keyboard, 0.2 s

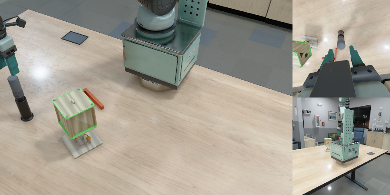R -450 648 801, 0 100 0, -84 0 54, 52. Camera 893, 1 70 72, 100 -1 0

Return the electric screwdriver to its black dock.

esc
